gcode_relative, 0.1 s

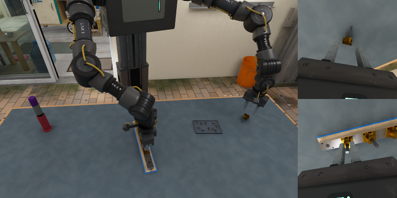R 524 -140 63, 0 1 -100, -99 14 0, 15. L 515 496 70, 0 0 -100, -92 -40 0, 46. Camera 1005 -327 777, -71 29 -64, 37 93 1

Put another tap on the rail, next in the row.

T1 G91 G1 X0.0 Y0.0 Z0.0 A0.0 B0.0 C0.0 S25.9
